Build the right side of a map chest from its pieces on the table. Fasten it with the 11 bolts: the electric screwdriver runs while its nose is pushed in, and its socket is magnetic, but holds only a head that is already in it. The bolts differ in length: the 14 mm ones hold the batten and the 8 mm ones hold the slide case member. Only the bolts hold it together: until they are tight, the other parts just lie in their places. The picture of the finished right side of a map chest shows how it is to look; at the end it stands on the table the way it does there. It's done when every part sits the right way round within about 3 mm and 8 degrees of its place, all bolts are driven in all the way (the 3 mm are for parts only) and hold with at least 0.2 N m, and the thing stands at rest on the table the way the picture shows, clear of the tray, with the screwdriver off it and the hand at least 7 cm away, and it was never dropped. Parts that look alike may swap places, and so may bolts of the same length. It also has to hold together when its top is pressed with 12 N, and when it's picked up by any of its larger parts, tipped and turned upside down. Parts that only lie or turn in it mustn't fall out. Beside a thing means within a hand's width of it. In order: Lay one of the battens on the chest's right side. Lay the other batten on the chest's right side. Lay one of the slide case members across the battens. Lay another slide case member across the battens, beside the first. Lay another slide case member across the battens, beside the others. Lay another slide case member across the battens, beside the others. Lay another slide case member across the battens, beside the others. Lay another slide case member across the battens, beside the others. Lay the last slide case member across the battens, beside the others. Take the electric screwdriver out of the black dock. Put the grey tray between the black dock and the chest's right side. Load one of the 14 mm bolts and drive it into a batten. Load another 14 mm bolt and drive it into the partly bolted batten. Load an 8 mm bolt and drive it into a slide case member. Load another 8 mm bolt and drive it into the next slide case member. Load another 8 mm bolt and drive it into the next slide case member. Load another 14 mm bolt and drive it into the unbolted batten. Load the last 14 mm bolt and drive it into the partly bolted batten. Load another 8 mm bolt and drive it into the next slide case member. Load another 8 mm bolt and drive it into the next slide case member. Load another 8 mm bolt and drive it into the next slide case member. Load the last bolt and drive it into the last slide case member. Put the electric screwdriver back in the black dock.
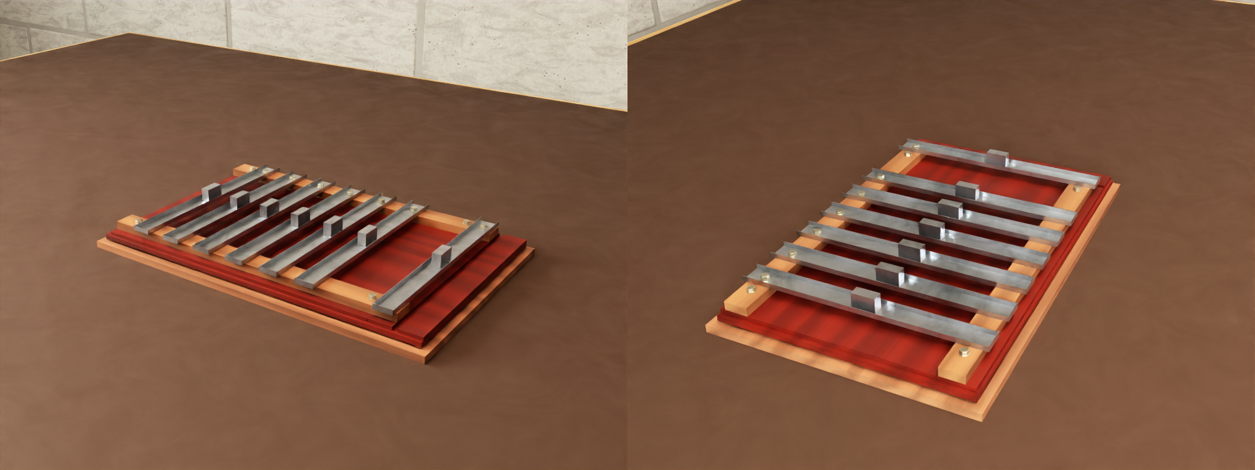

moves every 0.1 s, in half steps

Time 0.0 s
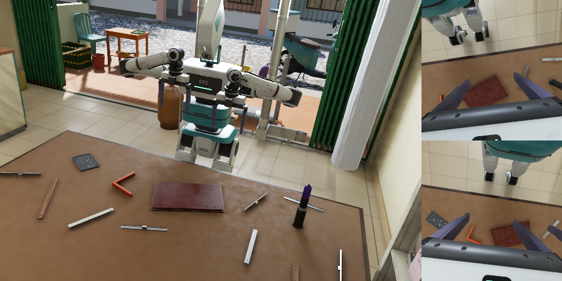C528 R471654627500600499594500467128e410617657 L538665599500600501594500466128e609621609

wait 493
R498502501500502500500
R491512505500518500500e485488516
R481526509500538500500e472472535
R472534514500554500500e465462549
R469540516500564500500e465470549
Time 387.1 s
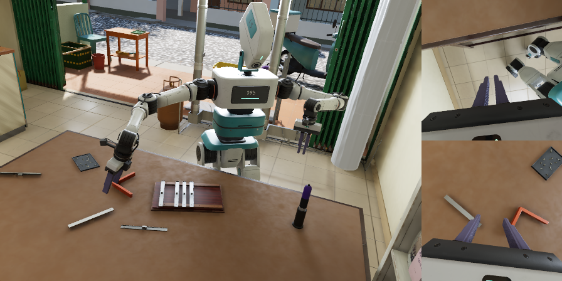C528 R419711530468594510527499596066e446641598 L643700624501600500406501534015e695643677

R492502507 L498500494 B500500574
R488500510498502501500 L496500493500502500500 B500500570
R482500513500504500500 L495498491500504500500 B500500565
R476500515500504500500 L495498488500504500500 B500500559
R472500516500504500500 L494500484500504500500 B500500552
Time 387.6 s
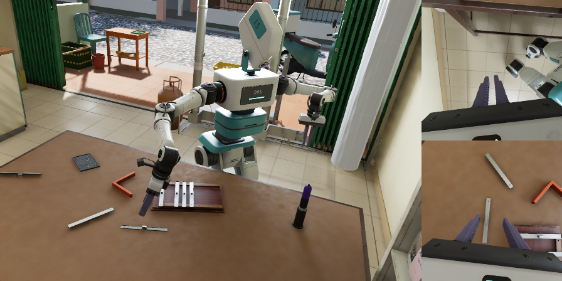C528 R459712502466594502503500600066e468640574 L654700646500600500401500511015e691644710

R466500519500506500500 L491500481500506500500 B500500545
R462500520500506500500 L493500480500506500500 B500500537
R459500520500506500500 L493500477500506500500 B500500529
R455500521500508500500 L493500477500508500500 B500500521
R452502524499508498500 L492500475500508500500 B500500512
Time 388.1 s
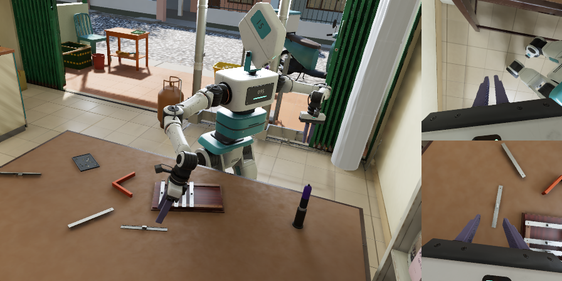C528 R472712495466594499496500600066e475639568 L656700653500600500400500504015e687646720

R450500525499508498500 L492500473500508500500
R455500521500506500500 L492500475500506500500
R468500515500504500500 L496500483500506500500
R484500509 L498500491
R493500504500502500500
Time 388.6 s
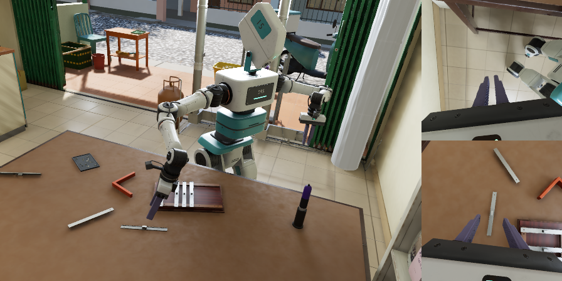C528 R463712499466594500500500600066e469638572 L655700648500600500400500509015e688647714

R497500503 L499500498
R498500501
hold
hold
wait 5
R502506499
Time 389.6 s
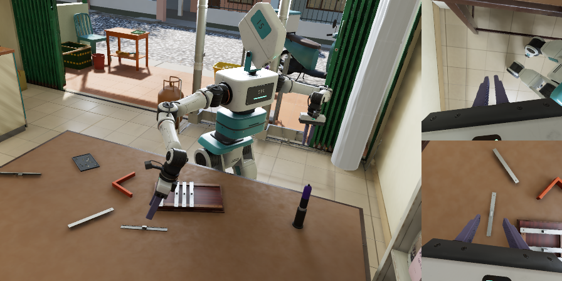C528 R463712499466594500501500600066e469638572 L654700648500600500400500509015e688647714

R506522498
R509528498
R507518499
hold
hold
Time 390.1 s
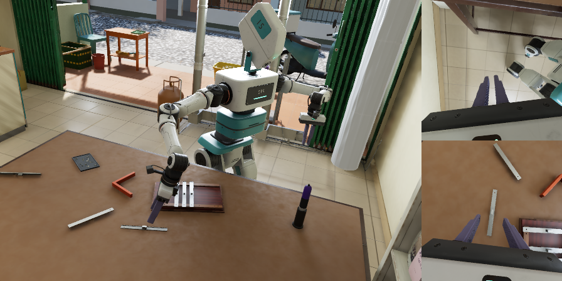C528 R464716499466594500501500600066e471639571 L654700648500600500400500509015e688647714

hold
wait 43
R496504501500498500492
R486514502
R474524501
R469532501
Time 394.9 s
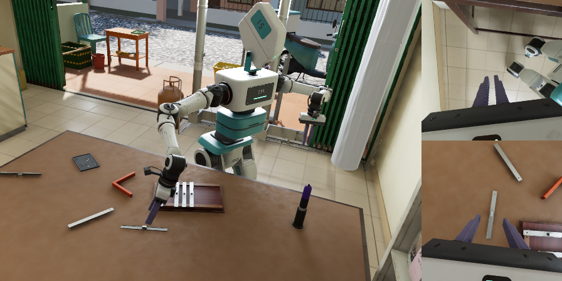C528 R462718499466594500500500600066e470639572 L654700648500600500400500509015e688647714

R469536501
R469536503500500500492
R474534501
R484528500500498500492
R496524501
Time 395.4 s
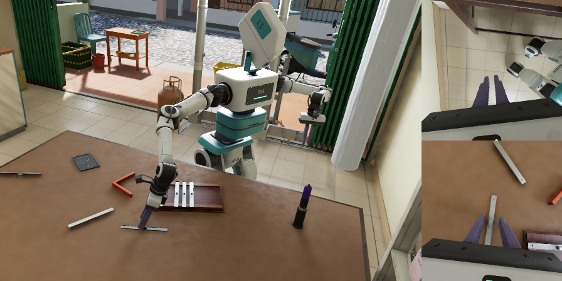C528 R454728500466594500499500600042e471642571 L654700648500600500400500509015e688647714

R500520500500500500492
R500518500
R500510500500500500492
hold
R500498500500500500492
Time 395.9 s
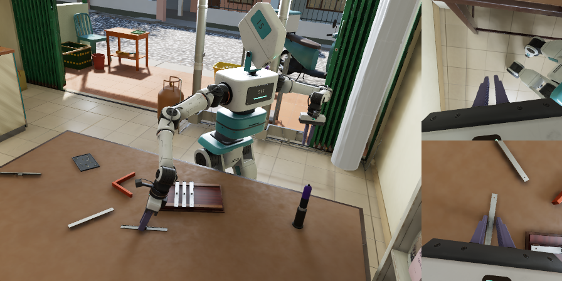C528 R454732500466594500499499600026e472643571 L654700648500600500400500509015e688647714

hold
R500500500500500500497
hold
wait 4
R500500500500500500493
hold
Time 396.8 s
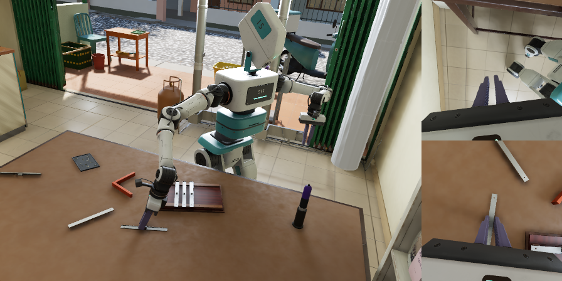C528 R454732500466594500499499600015e472643571 L654700648500600500400500509015e688647714

hold
R500500500500500500497
hold
R500500500500500500497
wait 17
R500492500
R500474500
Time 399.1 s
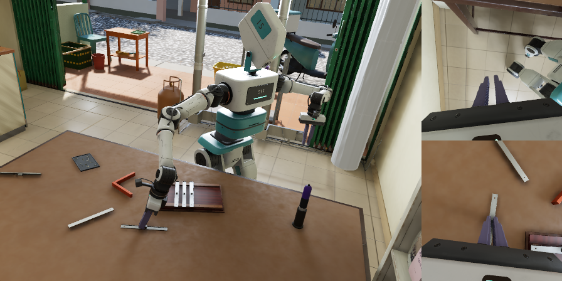C528 R454731500466594500499499600007e472643571 L654700648500600500400500509015e688647714

R503454500
R508440503
R523440512
R553452528
R575466538
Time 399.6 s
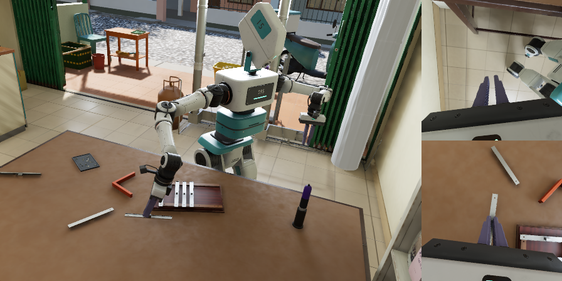C528 R460717503466594500499500600007e466638575 L654700648500600500400500509015e688647714

R584476541
R578482538
R562488531
R541492520
R521498509
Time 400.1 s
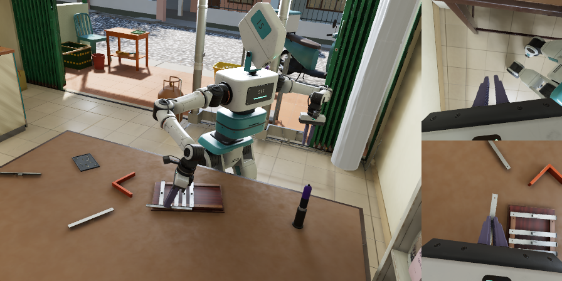C528 R478712511466594499499501600007e465637576 L655700648500600500400500509015e688647714

hold
hold
R500500500
hold
B500500498
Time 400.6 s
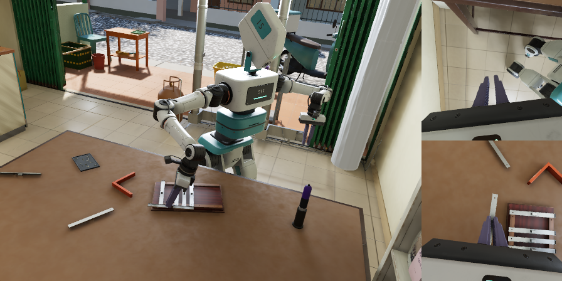C528 R479712512466594500499500600007e465637576 L654700648500600500400500509015e688647714

R491500505500502500500 L499500496500502500500 B500500489
R471500515500506500500 L493500482500506500500 B500500474
R444500527500510500500 L487500466500510500500 B500500458
R429502538500512500500 L483500459500512500500 B500500445
R435500541500510500500 L481498463500510500500 B500500437
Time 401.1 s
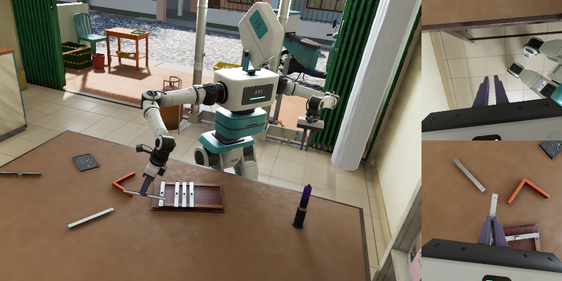C528 R444712533466594507521500598007e448634594 L645700628500600500405500530015e690648691

R454500535500508500500 L484498472500508500500 B500500435
R476500521500506500500 L490500485499506498500 B500500438
R497500503500502500500 L502502499499500498500 B500500446
R517498483500496500500 L510500512500496500500 B500500459
R537498463500492500500 L520500523500492500500 B500500475
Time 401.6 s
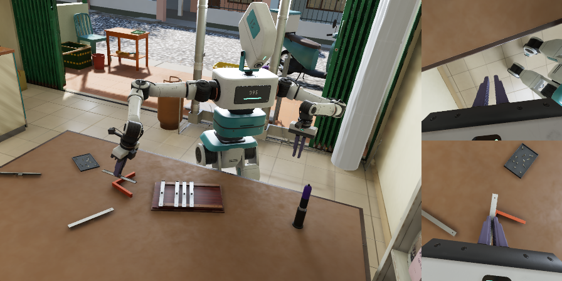C528 R415712560469594514541500591007e431632624 L632700610500600500413500550015e688648659

R552498444500488500500 L529500530500488500500
R555498439501488502500 L529502533498488501500
R546500452501490502500 L524500527498490501500
R526500475500494500500 L512500516500494500500
R508500491 L502500506
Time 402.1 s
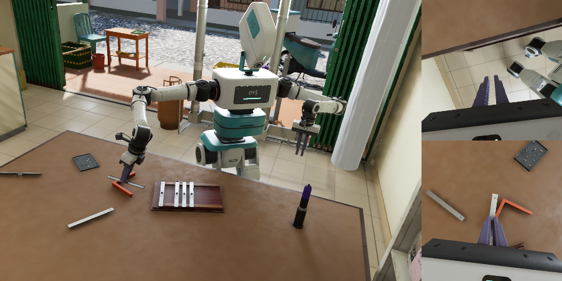C528 R426712549468594512534500594007e435637614 L637700616500600499410500543015e691647667

R503500495 L501500502
hold
R500500500
hold
hold
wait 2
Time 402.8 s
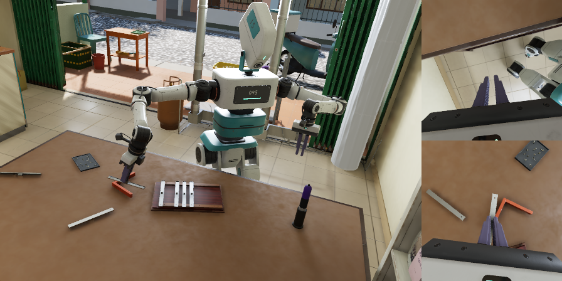C528 R426712549468594512534500594007e435637614 L638700617500600499410500543015e691647667

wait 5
R506500500500496500500
R535504501502478493500
R568508502504458489500
R592510505504442486500
R604510507503434485500
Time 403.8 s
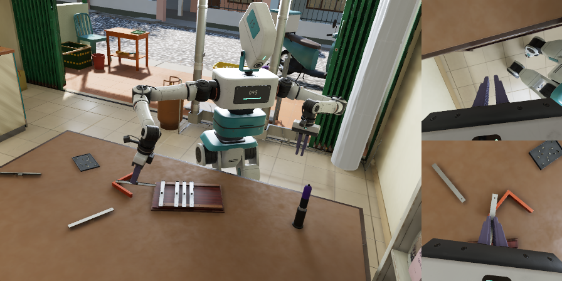C528 R439713549472596505506497600007e434636616 L638700617500600499410500543015e691647667

R610512508501430486500
R610512505499428487500
R610510502499428490500
R612508504498428491500
R613506505495428494500
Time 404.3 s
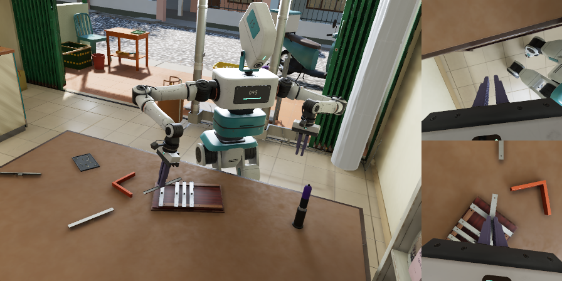C528 R470716550484598489441499581007e434637616 L638700617500600499410500543015e691647667

R613504505492428497500
R613508505492428499500
R610510505491430502500
R609510503490432504500
R603510500487436503500e530518458
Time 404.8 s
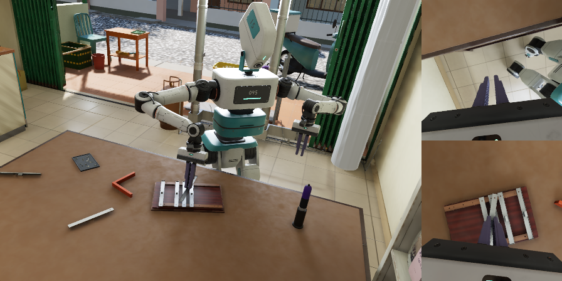C528 R501718552495596473403502525007e439642607 L638700617500600499410500543015e691647667

R585508500488446505500
R565504502491460505500
R537504503494478502500
hold
hold
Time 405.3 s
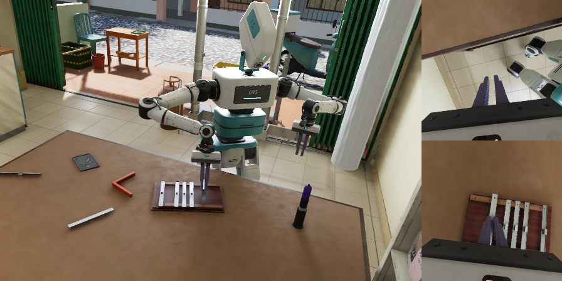C528 R515720552501594466400499494007e444645600 L638700617500600499410500543015e691647667

hold
hold
hold
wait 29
R496502501
R486512502
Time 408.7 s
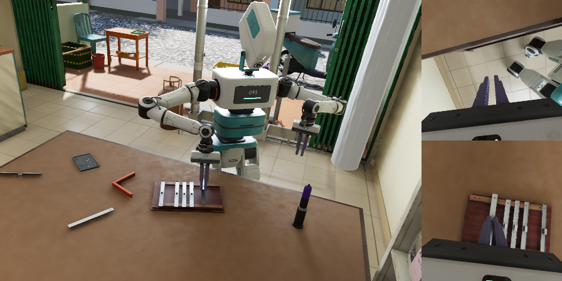C528 R515720552502594466400500494007e444645601 L638700617500600499410500543015e691647667

R479520503502500499500
R479526503
R487526503
R494520502
R498512501
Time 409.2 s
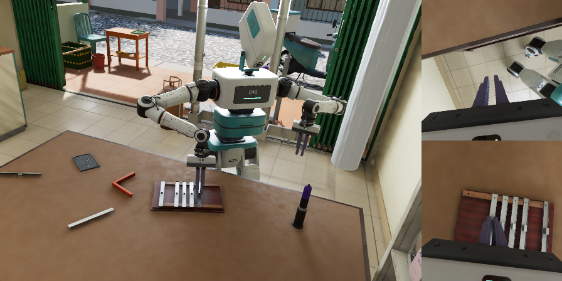C528 R511726553502594467400500494007e442645604 L638700617500600499410500543015e691647667

R500504500
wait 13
R500500500
R500498500
R499498498
hold
R499500498
R500504500
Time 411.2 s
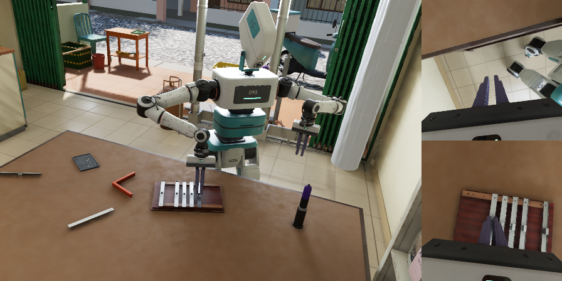C528 R510726553502594466400500494007e441645604 L638700617500600499410500543015e691647667

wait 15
R500500500
R500498500
R502498499
hold
R503502500
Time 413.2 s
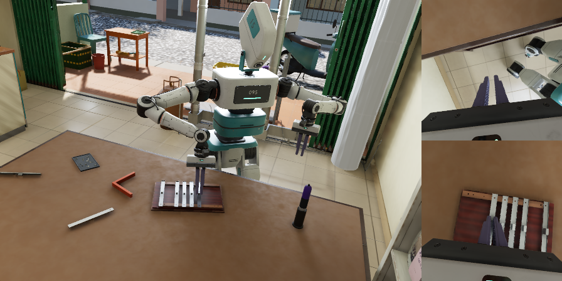C528 R511726553502594466400500494007e442645604 L638700617500600499410500543015e691647667

R501504502
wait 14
R500504500500500500508
hold
hold
hold
hold
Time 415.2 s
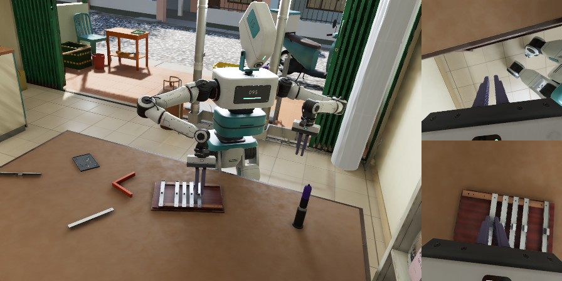C528 R511727553502594466400500494015e442645604 L638700617500600499410500543015e691647667

hold
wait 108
R500498500
R500490500
R497476500500500500504
R490454498
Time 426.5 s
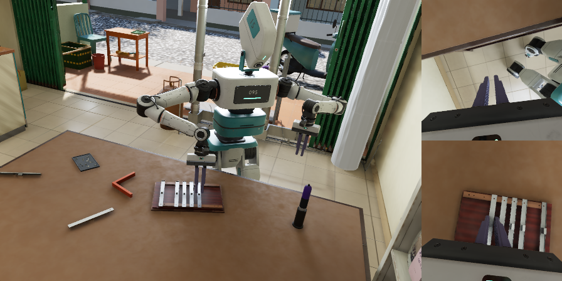C528 R510723553502594466400500494015e441644604 L638700617500600499410500543015e691647667

R476442494501506502507
R442462479500516503500
R412488465498524504506
R396502460497528505500
R395504461497530505506
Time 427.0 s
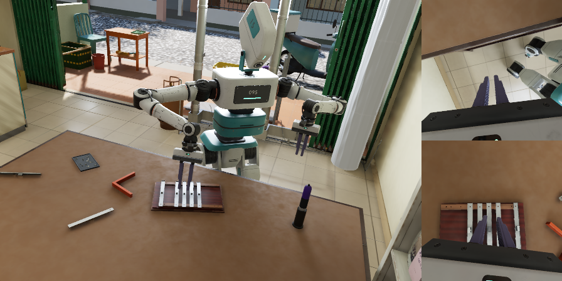C528 R490716545493594466401497513034e436639612 L638700617500600499410500543015e691647667

R395504461495530504500
R396502460494528505506
R395500459492528507500
R395498459492528507506
R396498460491528505500
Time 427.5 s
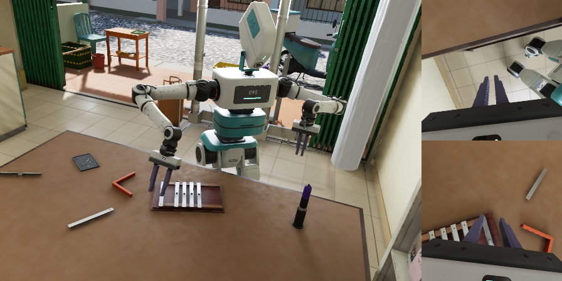C528 R461717534479591464408494540046e433636617 L638700617500600499410500543015e691647667

R399502460491528505506
R399502463491528505500
R400500465488526505506
R398498464488526505500
R396498463488528505505
